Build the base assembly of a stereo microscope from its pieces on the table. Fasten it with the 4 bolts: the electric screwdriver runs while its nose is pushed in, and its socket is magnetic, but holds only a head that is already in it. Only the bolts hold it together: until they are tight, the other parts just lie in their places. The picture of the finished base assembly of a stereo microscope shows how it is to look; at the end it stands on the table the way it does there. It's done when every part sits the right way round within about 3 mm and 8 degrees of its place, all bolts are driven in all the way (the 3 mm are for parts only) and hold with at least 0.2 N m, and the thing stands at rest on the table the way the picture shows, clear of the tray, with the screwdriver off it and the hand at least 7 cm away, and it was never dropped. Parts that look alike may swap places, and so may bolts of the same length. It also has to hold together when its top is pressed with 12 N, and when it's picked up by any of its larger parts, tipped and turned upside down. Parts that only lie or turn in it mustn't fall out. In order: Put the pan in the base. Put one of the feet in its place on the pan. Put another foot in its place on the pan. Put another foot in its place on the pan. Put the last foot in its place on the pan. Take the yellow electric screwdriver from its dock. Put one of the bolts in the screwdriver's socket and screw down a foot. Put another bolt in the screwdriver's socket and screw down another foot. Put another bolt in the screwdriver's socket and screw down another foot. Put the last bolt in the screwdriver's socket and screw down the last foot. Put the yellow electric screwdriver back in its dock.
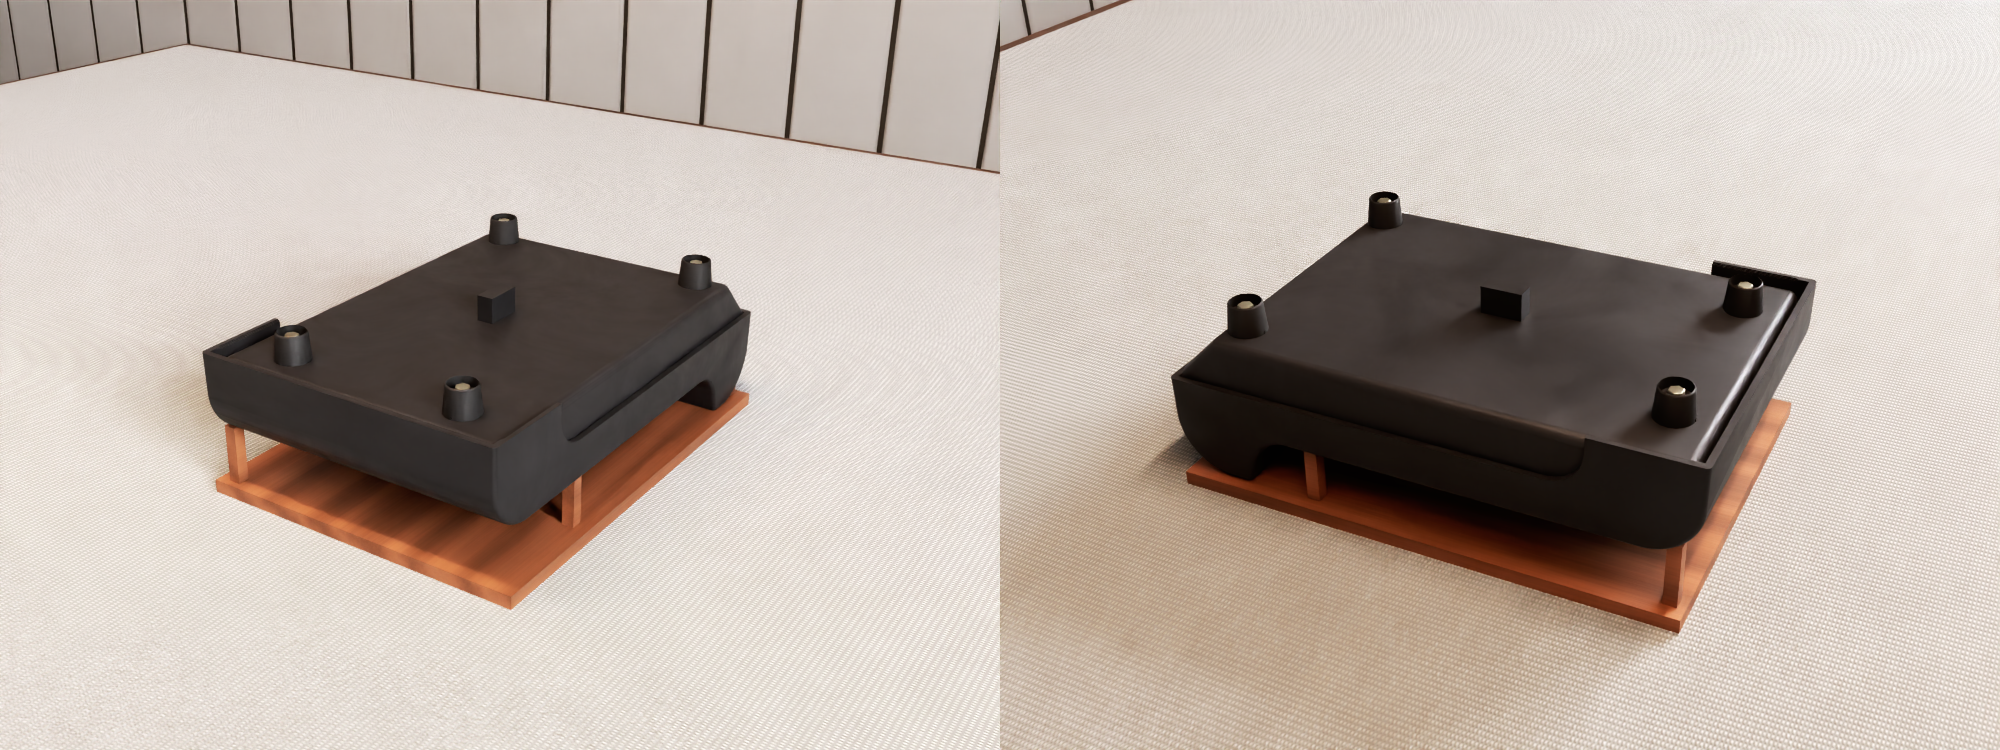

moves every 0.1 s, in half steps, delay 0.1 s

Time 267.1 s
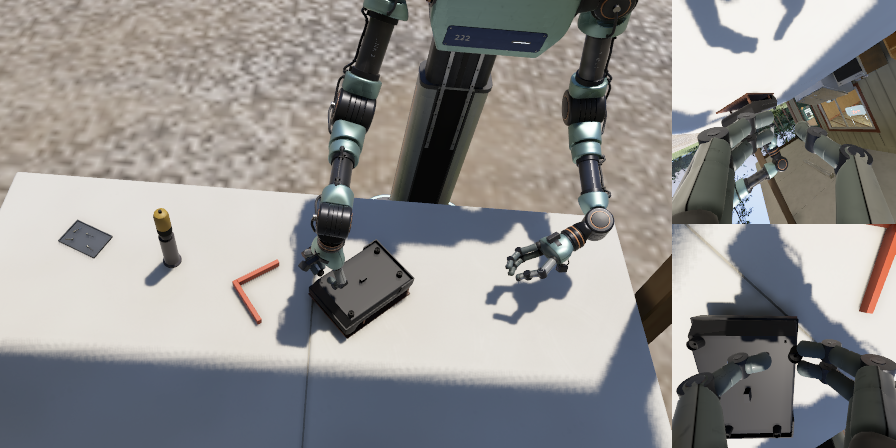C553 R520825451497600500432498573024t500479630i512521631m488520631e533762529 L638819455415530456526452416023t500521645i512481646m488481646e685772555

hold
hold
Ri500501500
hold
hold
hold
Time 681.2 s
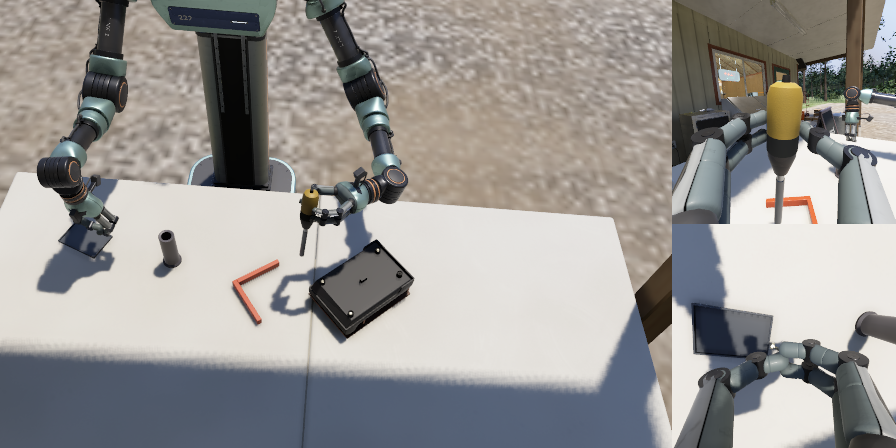C553 R384828482522598503593480470000t500496629i512503630m488503630e377784558 L507779471415476452448514584030t500523644i512476646m488476646e543788579

R580452501516554472500 L458486564476512508500
R579458503520554472500 L458486564478512509500
R579464503524552474500 L458484564478512509500
R580468499527550473500 L458484562476512508500
R583474498529548472500 L458484562477512506500
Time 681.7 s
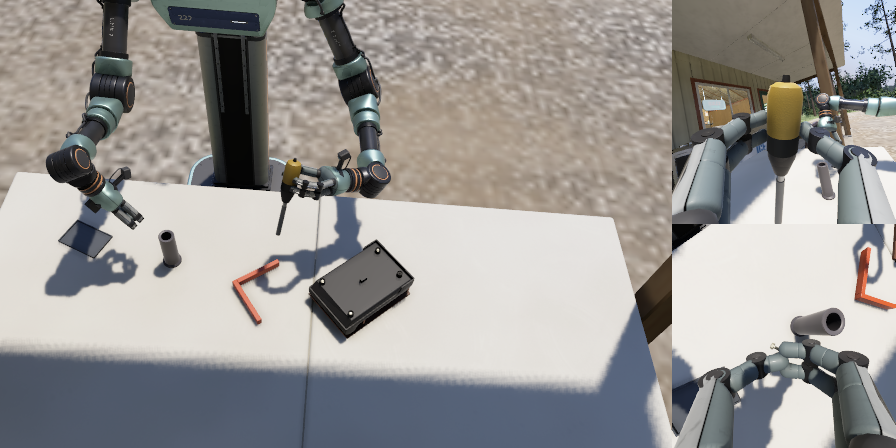C553 R404817481544590503564471429000t500496629i512503630m488503630e381783558 L497776487414462466455527585030t500523645i512476646m488476646e540792586

R580480501533546474500 L458484562479512507500
R580484499536544473500 L455484565478512509500
R577488498536540473500 L455486565478510509500
R579488499538540472500 L455486565477512506500
R575488501537540474500 L456484563477512506500
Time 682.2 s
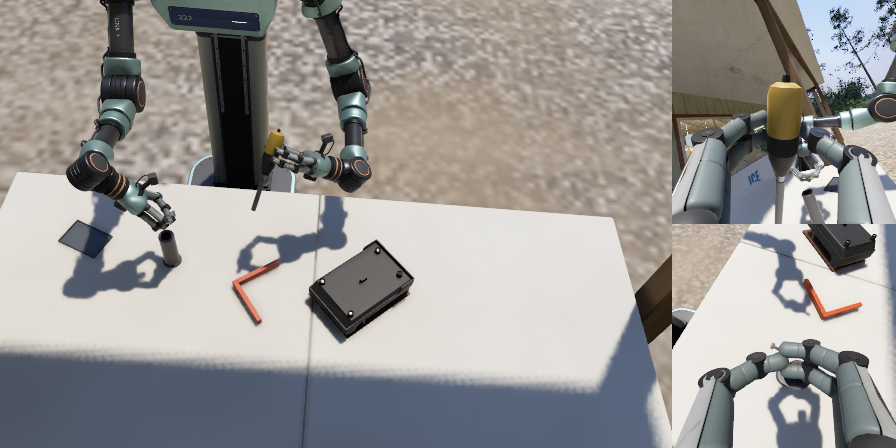C553 R427812480567574505522487403000t500496629i512503630m488503630e388782556 L485772504415450484461541582030t500524645i512476646m488476646e534796593

R572490504537538474500 L458484562479510507500t500476490
R563490504533532478500 L465488554483510507500
R550492502527526482500 L471490541487508505500
R532494502515516487500 L481494524490504502500
R516498503508510493500 L488496514
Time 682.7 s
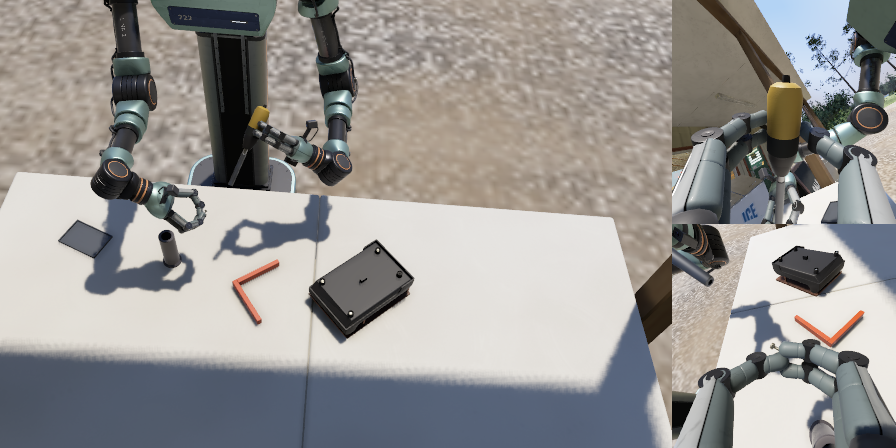C553 R447809480583556502490519402000t500496629i512503630m488503630e395784559 L475769520418444502465554577030t500524645i512476646m488476646e525800598

R505498503
hold
hold
hold
hold
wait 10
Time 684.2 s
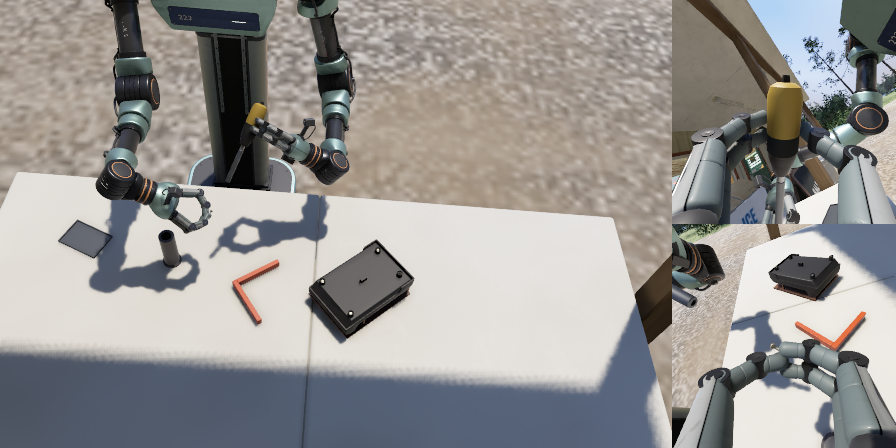C553 R448809480584554501487521403000t500496629i512503630m488503630e396784560 L474769520418444503465554576030t500524645i512476646m488476646e525800598

hold
hold
hold
hold
hold
hold
hold
hold
hold
hold
hold
hold
hold
hold
hold
hold
hold
hold
hold
hold
hold
hold
Lm500519494
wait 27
L496496503
L494498499
R499498502499498502500 L487500494499500497500
L478504485501498494500
R499498502501498503500 L470510479503496490500
R498498504 L464514473503496488500
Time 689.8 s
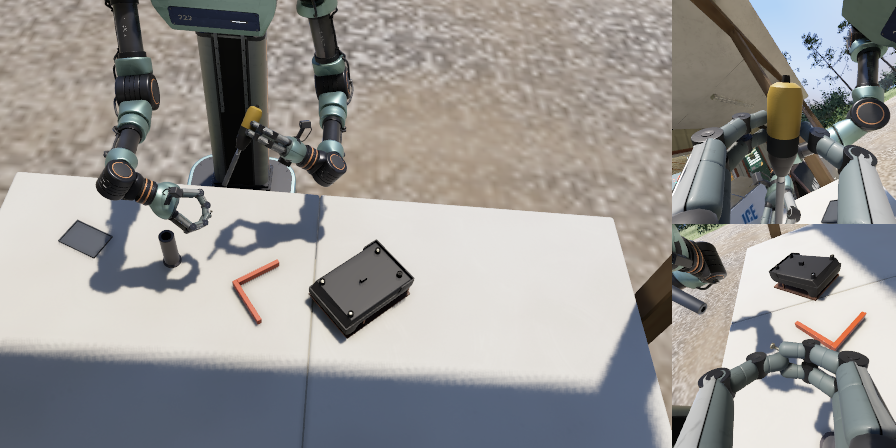C553 R448809480584555502488521403000t500496629i512503630m488503630e396784559 L471770518416446502466555576030t500524645i512476646m488476646e523801597

R498496504501498503500 L460514472504494487500
R499498502501496503500 L462512473504494487500
R501496503 L469510476503496488500
L478506482502498492500
L487502491501498494500
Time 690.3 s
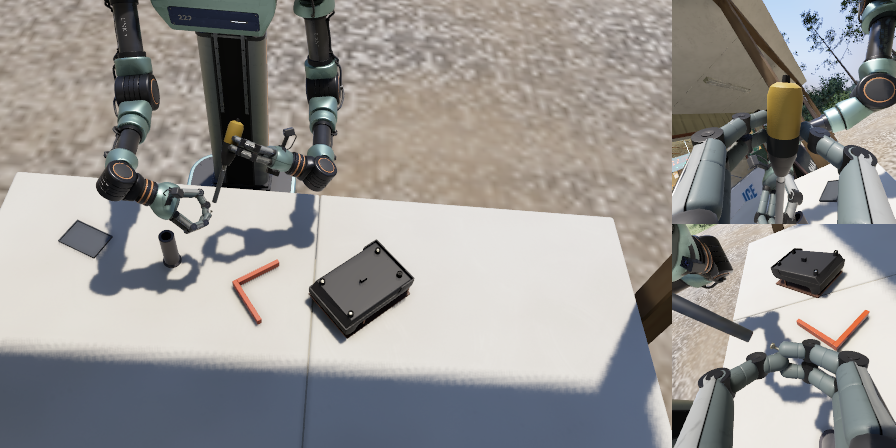C553 R449809480582556504490522403000t500496629i512503630m488503630e396783558 L462775510410456496469556577030t500524645i512476646m488476646e517801592

R499498502500498500500 L493498496
hold
hold
hold
hold
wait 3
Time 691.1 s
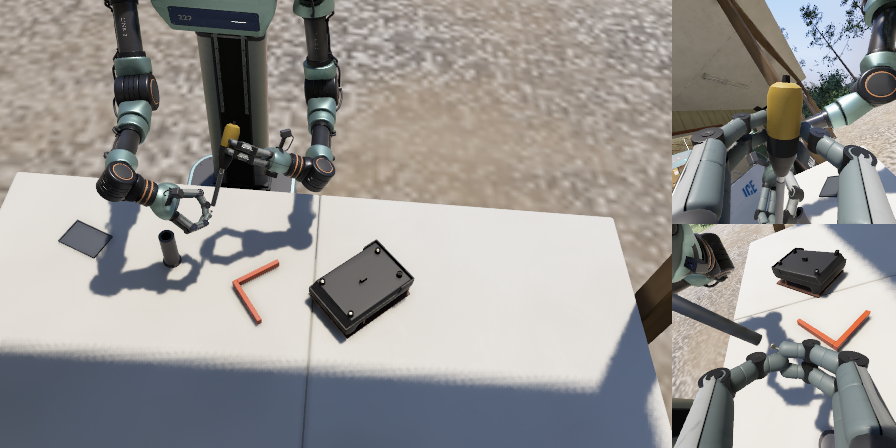C553 R449809480582556505491522403000t500496629i512503630m488503630e396782558 L461775509410458496470556577030t500524645i512476646m488476646e516801591

hold
hold
hold
hold
hold
hold
Li500518494
hold
hold
hold
hold
hold
hold
hold
hold
hold
hold
hold
Lm500518494
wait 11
Lt500475489
hold
hold
hold
L496502500
L495504497
R499496502 L495504496
L497504496
L497502496
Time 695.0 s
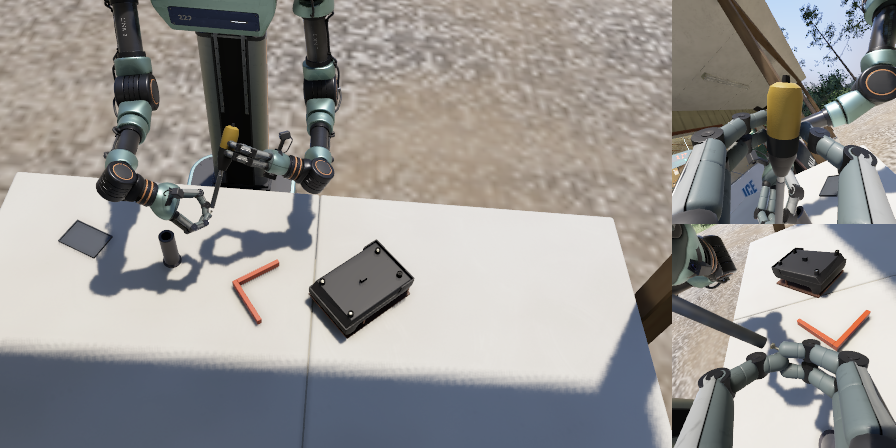C553 R448809480582556505491522403000t500496629i512503630m488503630e396782557 L460777507410457496470556577030t500523644i512476646m488476646e514801590

L496500498
hold
L499498502
hold
L501500503
L501500503
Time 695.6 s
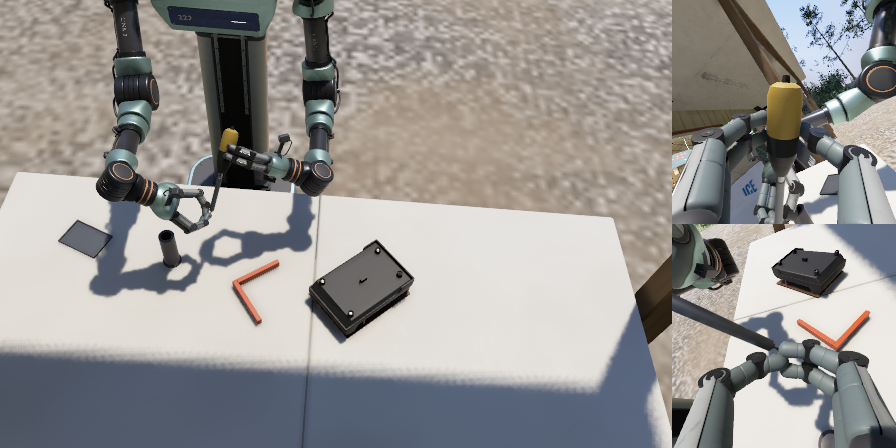C553 R449809480582556505491522403000t500496629i512503630m488503630e396782557 L460778507410458496470556577030t500523644i512476646m488476646e514801589

L504500502499500502500
L507500504497502505500
L510504503496506509500
L514510503494508513500
L517512502493510514500
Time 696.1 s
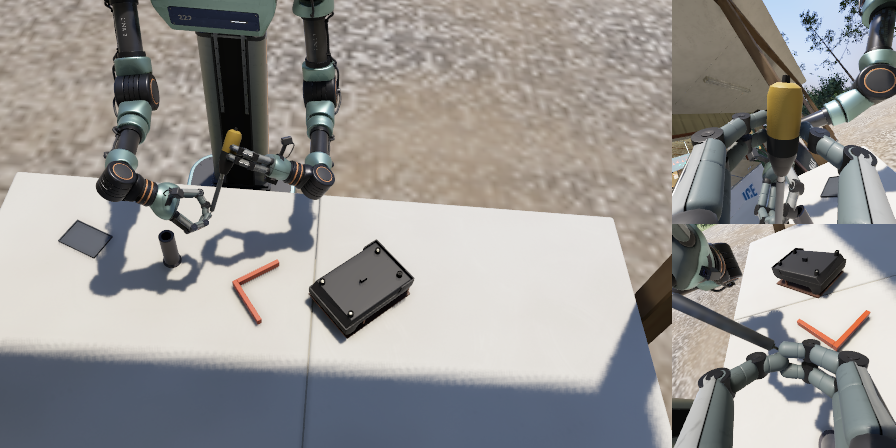C553 R449809480582556505491522403000t500496629i512503630m488503630e396782557 L462779507412453499469556577030t500523644i512476646m488476646e514800586

L517510502491510513500
L515508501493508510500
L508502502497504505500
L501498503499502502500
hold
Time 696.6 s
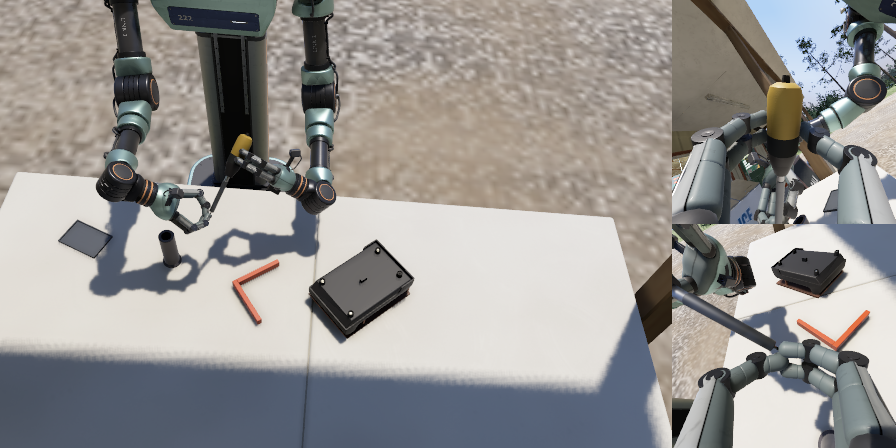C553 R449809480582556505491522403000t500496629i512503630m488503630e396782557 L466782507417445507469557576030t500523644i512476646m488476646e514799581

hold
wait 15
R500498504i500497498
Rt500499499i500501499m500502500
Rt500494500i500506500m500507500
Rt500491501i500509500m500509500
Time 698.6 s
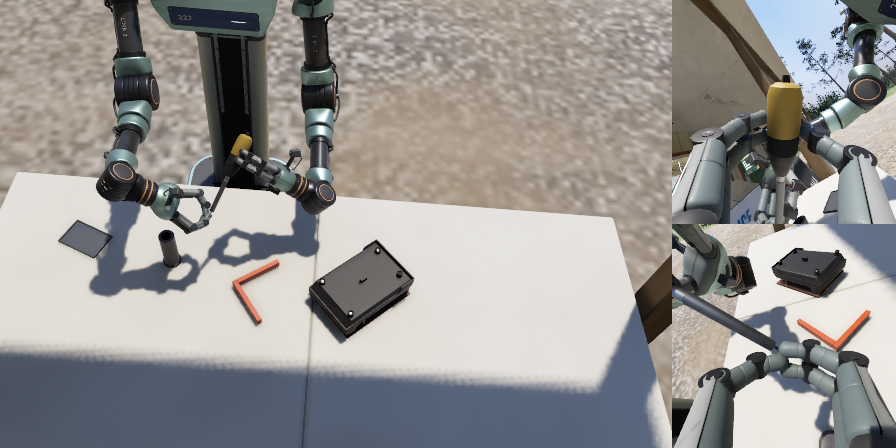C553 R449809480582556505491522403000t500496629i512504630m488503630e396783558 L466782507417445507469557576030t500523644i512476646m488476646e513799581

Rt500491501i500509501m500508501
Rt500495501i500505501 L498496504
Rt500498500i500502500
Rm500501500
hold
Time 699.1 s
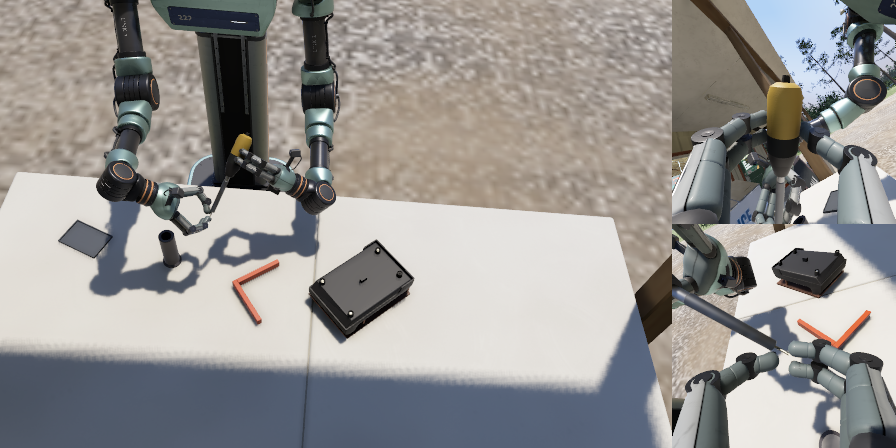C553 R449809480582556505491522403009t500486630i512512631m488512631e396783558 L466782507417445507469557576030t500523644i512476646m488476646e513799581

hold
R497500501 L500494504
R494502499 L505486513
R485500499 L516482512502498501500
R472494506 L539482501507492499500
R463488513t500501500i500499500m500499500 L563486489513488497500
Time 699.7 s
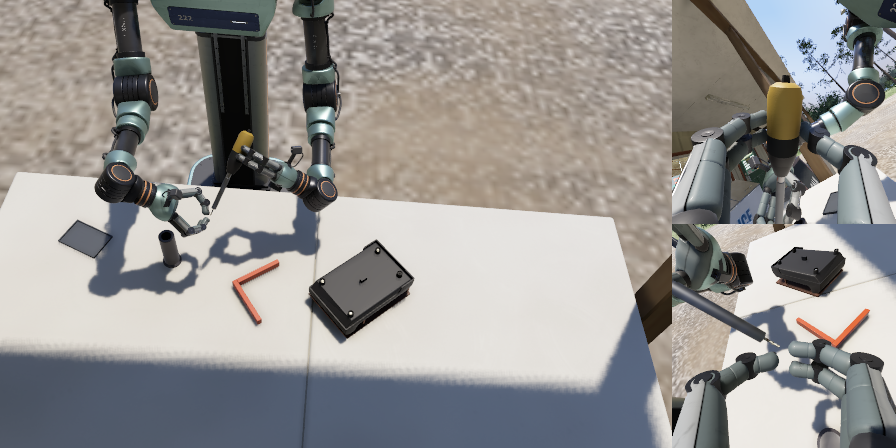C553 R447810480582556505491522403009t500486629i512512630m488512631e395782557 L468780508417445506469556576030t500523644i512476646m488476646e515799583

R455486520 L579488476516484499500
R449482522 L585492468521482499500
R447480523 L587492463521480497500
R449480522500500500500 L586492462521480497500m500518495
R449480522t500501500i500499500 L589496459521480497500i500519494
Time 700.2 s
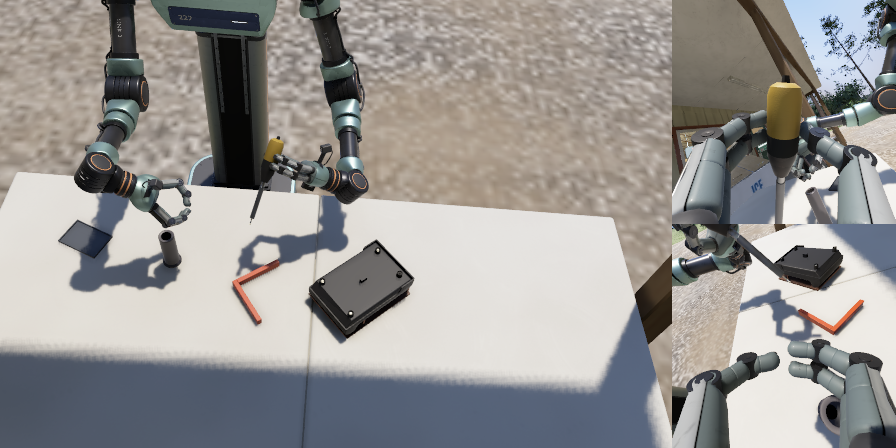C553 R435806484582557504490522403007t500487629i512512630m488512631e388786561 L488778500416448485458545579030t500523644i512476646m488476646e532796588

R453480524 L587498458523480498500
R456480521 L586496457523480498500m500519494
R465486516m500499500 L584496461523480498500
R476490513 L584496461521478497500
R485494508 L584496461521478497500
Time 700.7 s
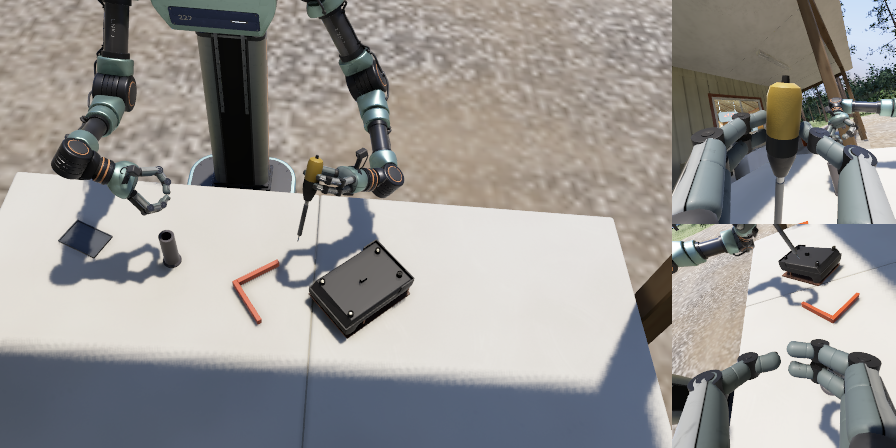C553 R423802489582557504490522403006t500488629i512511630m488511631e379788564 L513778488419457460445529578030t500523644i512475646m488475646e547789589

L582494460521480497500t500476490
R496498503 L583494458521480497500
L584498456523480498500
L586498457523478498500
L584498461521478497500
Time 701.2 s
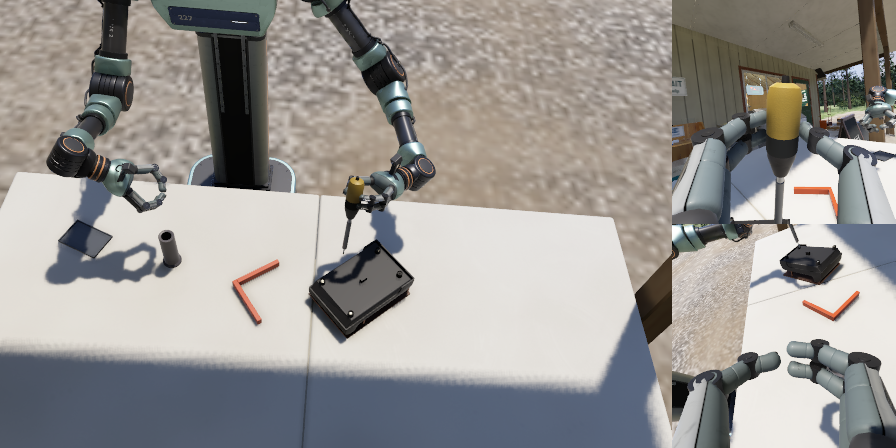C553 R421801490582557505490522403006t500488630i512511630m488511630e377789565 L539779474430471435430513570030t500523644i512475646m488475646e558779587

L583498463521480497500
L581498462521482497500
L578500463520482496500
L567504468517482497500
L550510475513486497500i500520493
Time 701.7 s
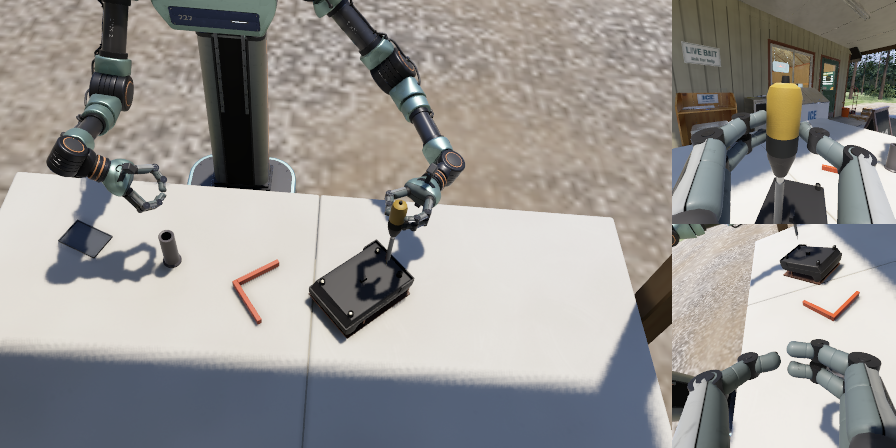C553 R422801490582557505490522403006t500488630i512511630m488511630e377789565 L560780463441487421420503559030t500523644i512475646m488475646e561773581

L525516490
L504516500502498501500
hold
L496498503
hold
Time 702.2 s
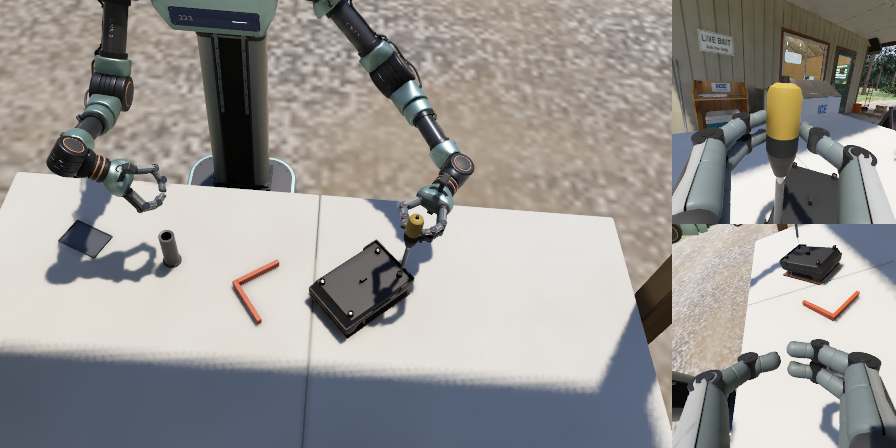C553 R421801490582557505490522403006t500488630i512511630m488511630e377789565 L568784460446492416416500554030t500523644i512475646m488475646e560772576

hold
hold
hold
hold
hold
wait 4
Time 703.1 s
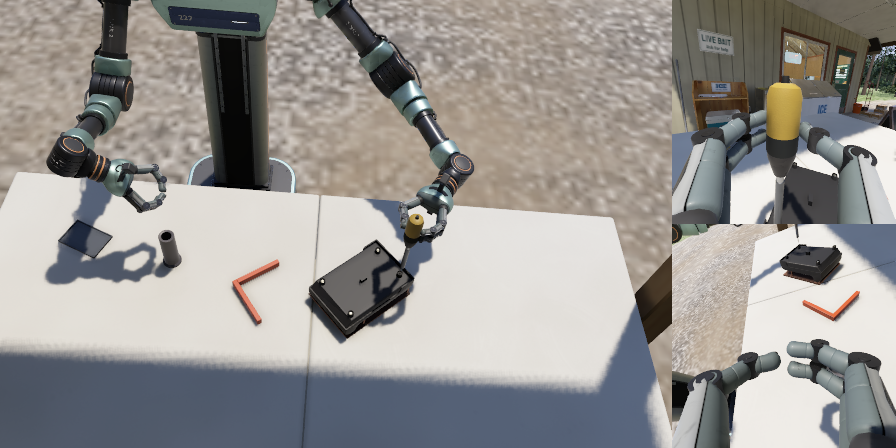C553 R421801490582557505490522403006t500488630i512511630m488511630e377789565 L568784460446492416416500554030t500523644i512475646m488475646e560772576

hold
hold
hold
hold
hold
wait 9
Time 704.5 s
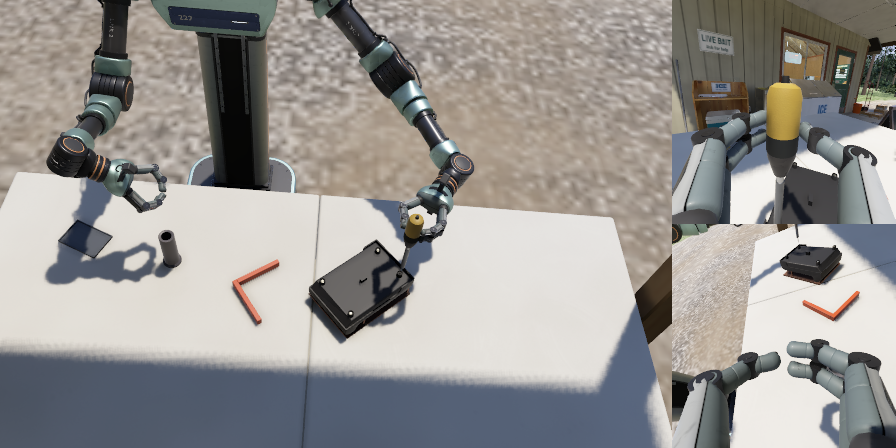C553 R422801490582557505490522403006t500488630i512511630m488511630e377789565 L568784460446492416416500554030t500523644i512475646m488475646e560772576

hold
Lt500477490
hold
hold
hold
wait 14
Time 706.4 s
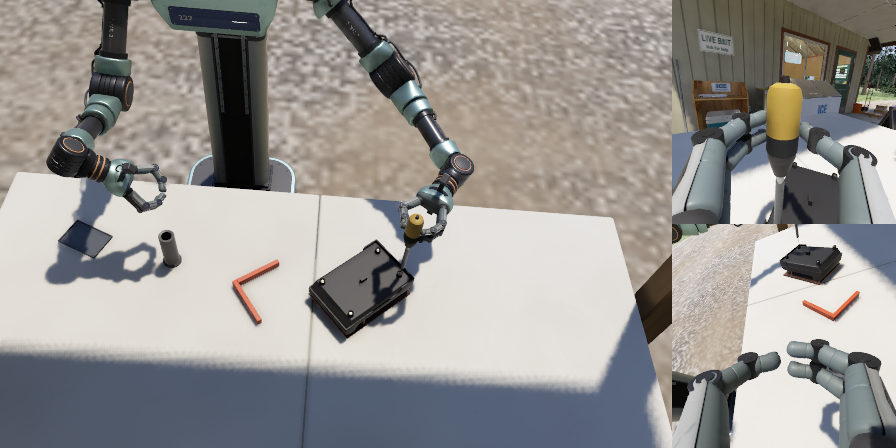C553 R422801490582557505490522403006t500488630i512511630m488511630e377789565 L568784460446492416416500554030t500523644i512475646m488475646e560772576

hold
hold
hold
hold
hold
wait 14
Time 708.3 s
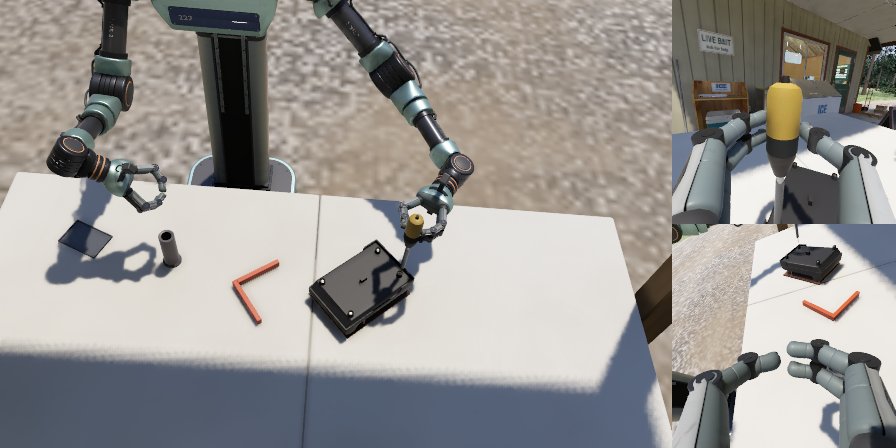C553 R422801490582557505490522403006t500488630i512511630m488511630e377789565 L568784460446492416416500554030t500523644i512475646m488475646e560772576

hold
hold
hold
hold
hold
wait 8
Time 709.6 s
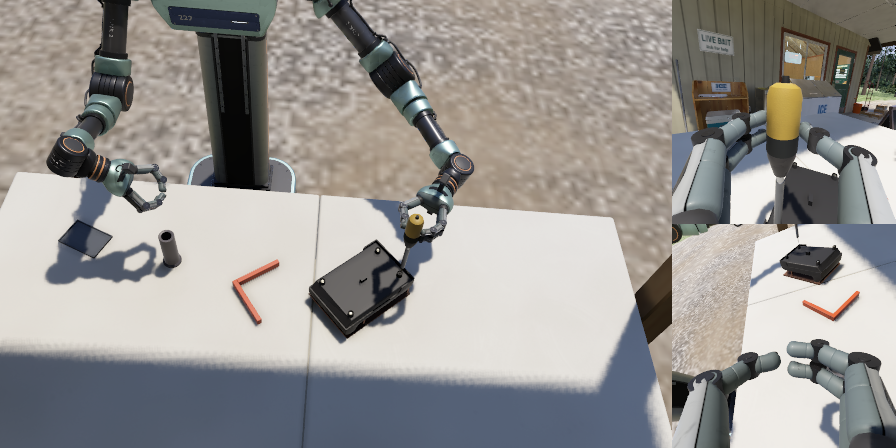C553 R422801490582557505490522403006t500488630i512511630m488511630e377789565 L568784460446492416416500554030t500523644i512475646m488475646e560772576

Lt500477491
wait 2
L496496503
L496500505
L496504505
L496508505
L496508503
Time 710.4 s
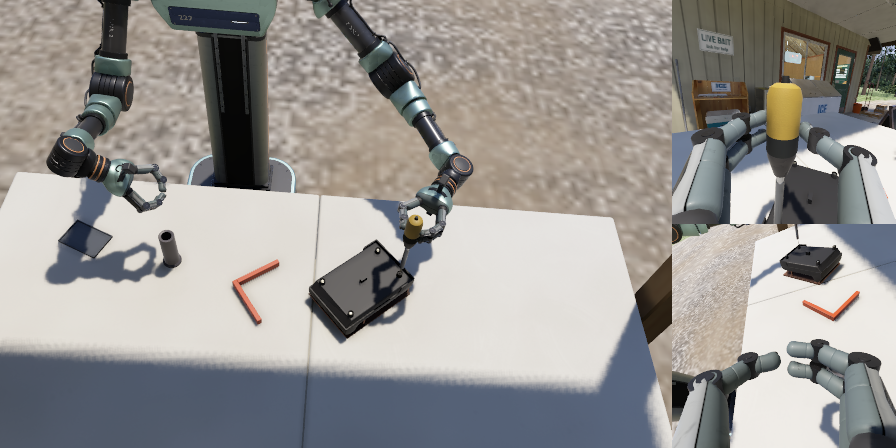C553 R422801490582557505490522403006t500488630i512511630m488511630e377789565 L568786460446492416416500554030t500523644i512475646m488475646e560772576

L496504503
L496500503
hold
hold
hold
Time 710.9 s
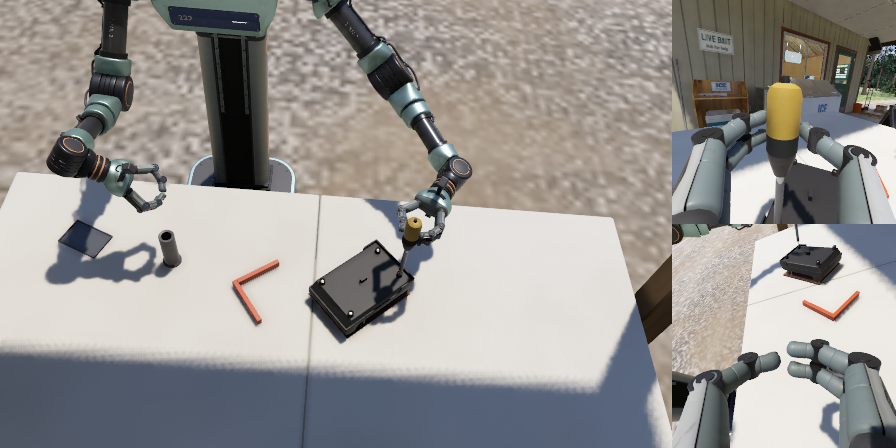C553 R422801490582557505490522403006t500488630i512511630m488511630e377789565 L567788460446492416416500554030t500523644i512475646m488475646e559773575

hold
hold
hold
hold
hold
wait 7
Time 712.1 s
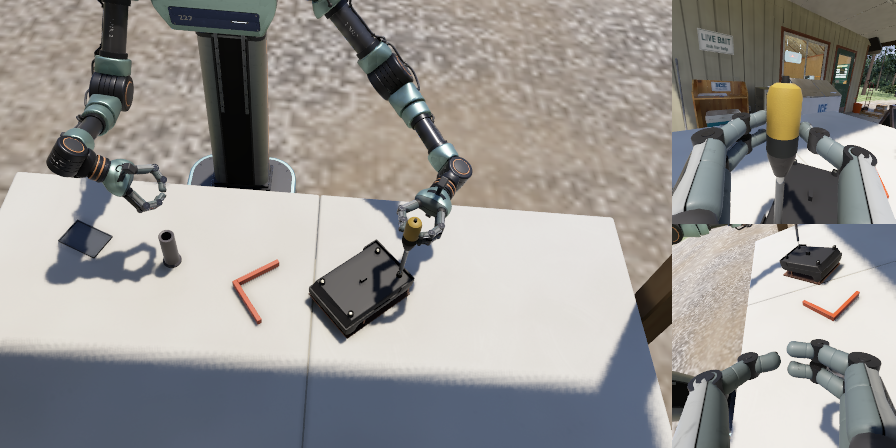C553 R422801490582557505490522403006t500488630i512511630m488511630e377789565 L567788460446492416416500554030t500523644i512475646m488475646e559773575

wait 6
Li500520492
hold
hold
Li500520493
hold
hold
hold
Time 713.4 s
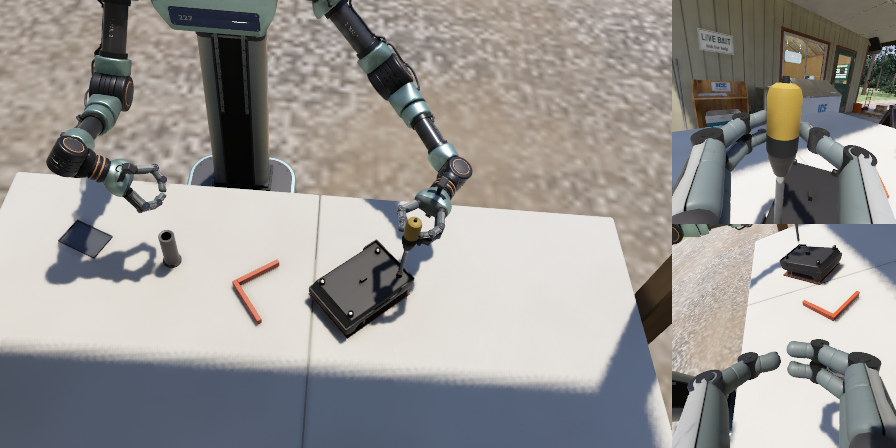C553 R422801490582557505490522403006t500488630i512511630m488511630e377789565 L567788460446492416416500554030t500523644i512476646m488476646e559773575

hold
hold
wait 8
Lm500520493
hold
hold
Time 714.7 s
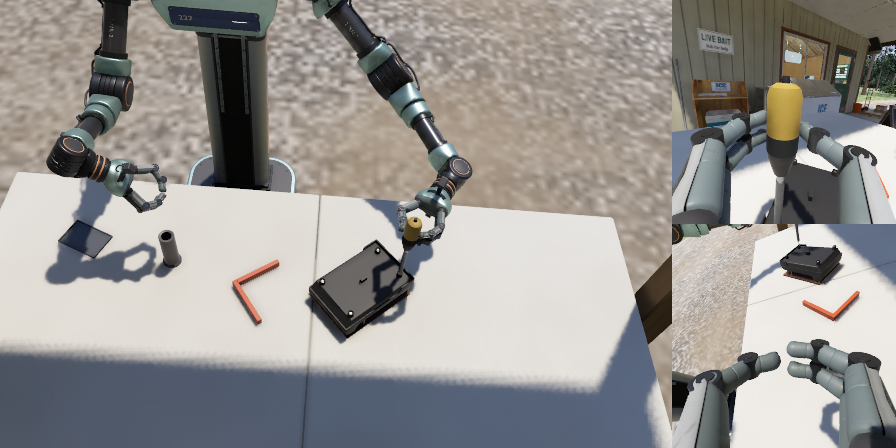C553 R422801490582557505490522403006t500488630i512511630m488511630e377789565 L567788460446492416416500554030t500523644i512476646m488476646e559773575

hold
hold
hold
hold
hold
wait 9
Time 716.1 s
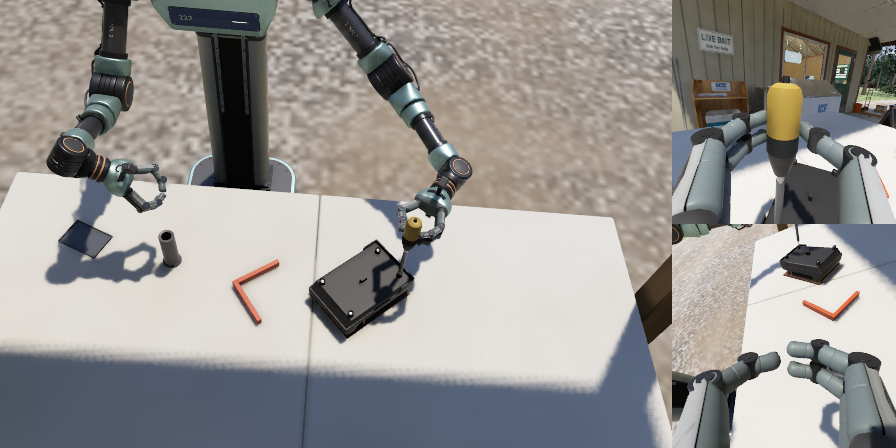C553 R422801490582557505490522403006t500488630i512511630m488511630e377789565 L567788460446492416416500554030t500523644i512476646m488476646e559773575

hold
hold
hold
hold
hold
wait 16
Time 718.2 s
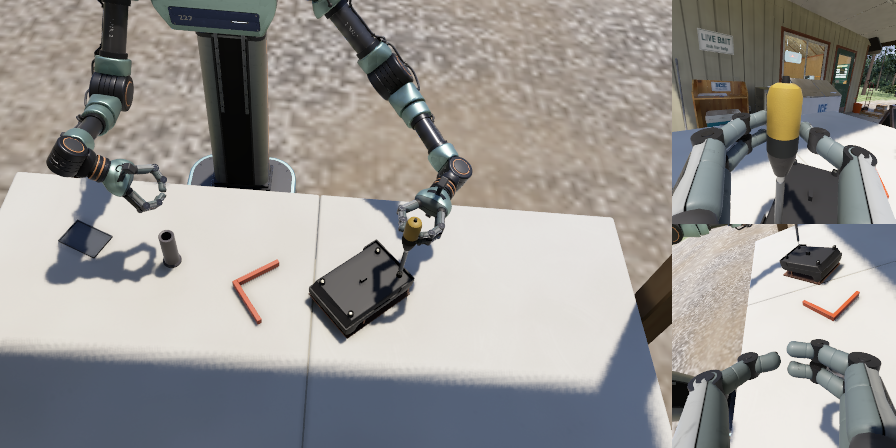C553 R422801490582557505490522403006t500488630i512511630m488511630e377789565 L567788460446492416416500554030t500523644i512476646m488476646e559773575

hold
hold
hold
hold
hold
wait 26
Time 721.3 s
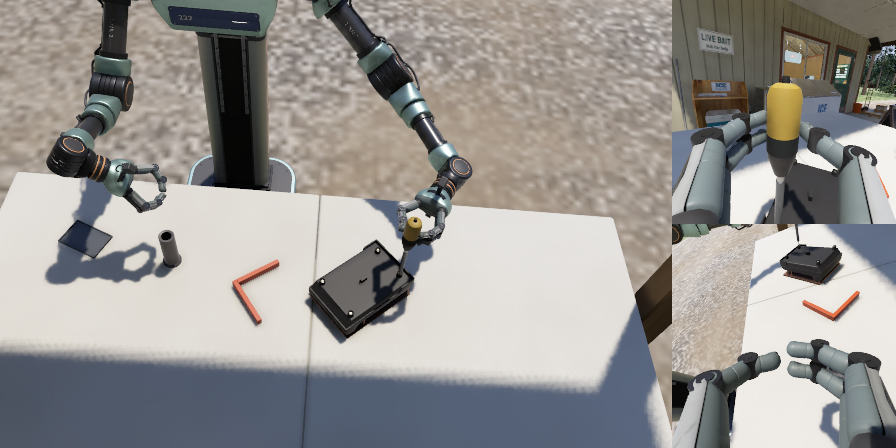C553 R422801490582557505490522403006t500488630i512511630m488511630e377789565 L567788460446492416416500554030t500523644i512476646m488476646e559773575

hold
L498496504
hold
L500498504
L498498504
L498500504
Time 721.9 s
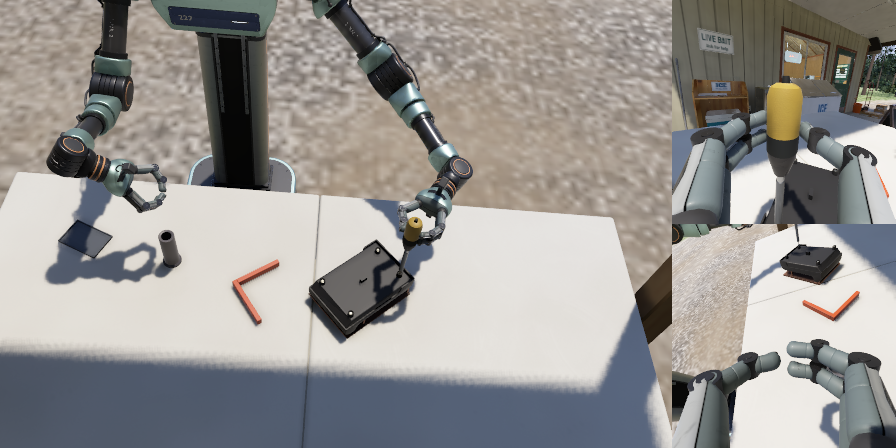C553 R422801490582557505490522403006t500488630i512511630m488511630e377789565 L568788460446492416416500554030t500523644i512476646m488476646e559773575

L499500502
hold
L496498503
hold
L497498505
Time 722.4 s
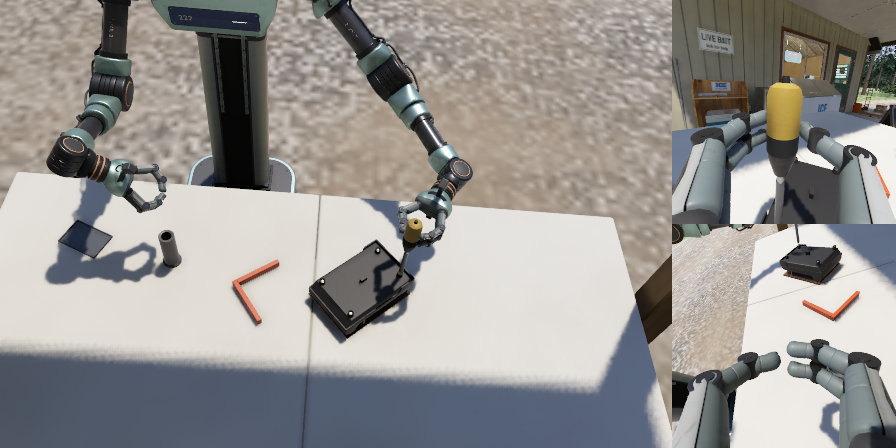C553 R422801490582557505490522403006t500488630i512511630m488511630e377789565 L568789460446492416416500554030t500523644i512476646m488476646e558773574

hold
L496496503
L498496504
L500496504
L502498505
hold
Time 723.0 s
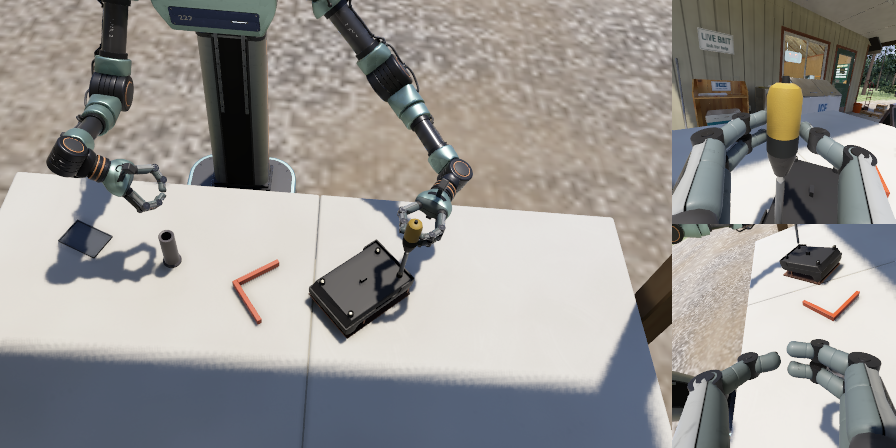C553 R421801490582557505490522403006t500488630i512511630m488511630e377789565 L568790460446492416416500554030t500523644i512476646m488476646e558773574

L496498503i500519494
hold
L496498503
L496498503
L496498503
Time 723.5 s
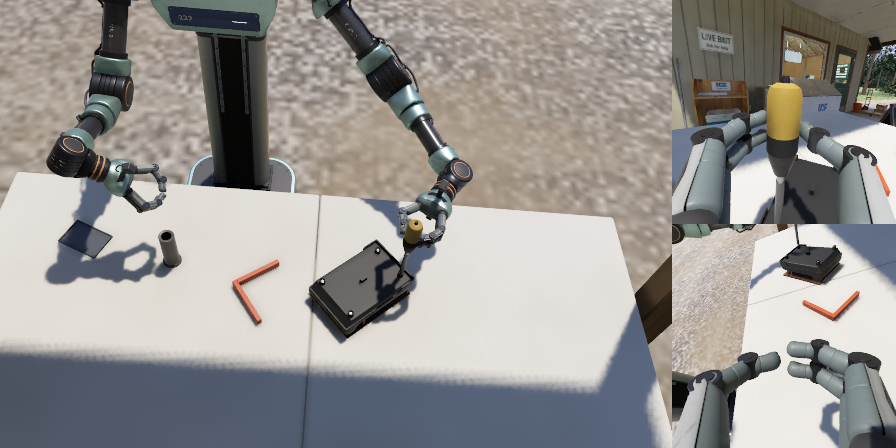C553 R421801490582557505490522403006t500488630i512511630m488511630e377789565 L568791460446492416416500554030t500523644i512476646m488476646e558772573

L498498504
L498498504
L496500503
hold
L498496504
